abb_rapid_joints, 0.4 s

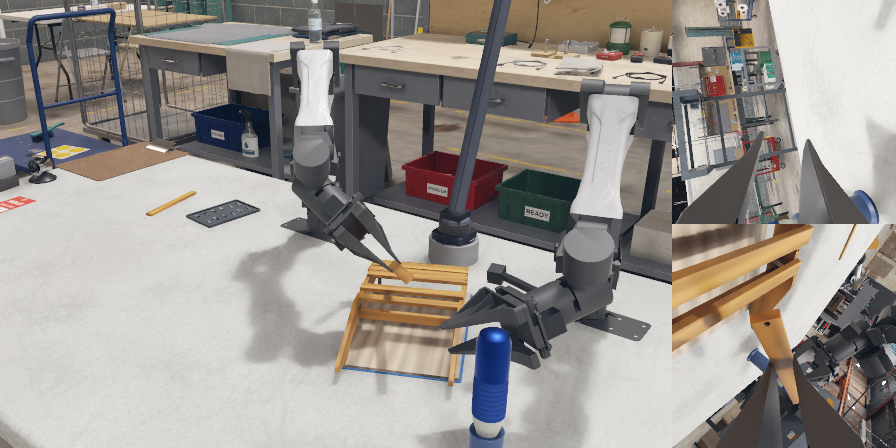R joints 39 10 116 -1 50 23, 319 72 131, 8 90 -43, -66 38 66, 15. L joints -17 -1 140 -24 43 57, 445 260 128, 80 -52 -30, -12 35 -93, 33. Camera 1151 657 618, -71 -59 -38, -64 77 -2
T_ROB_R: MoveAbsJ [39.5,9.6,115.6,-0.9,50.1,23.1], vmax, fine, tool0;
T_ROB_R: g_MoveTo 15.1;
T_ROB_L: MoveAbsJ [-16.8,-0.6,140.3,-23.7,42.9,57.1], vmax, fine, tool0;
T_ROB_L: g_MoveTo 33.2;

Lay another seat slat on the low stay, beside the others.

T_ROB_R: MoveAbsJ [43.8,12.0,104.5,21.5,54.7,-4.1], vmax, fine, tool0;
T_ROB_R: g_MoveTo 10.5;
T_ROB_L: MoveAbsJ [-25.4,-0.6,131.5,-4.9,50.4,43.4], vmax, fine, tool0;
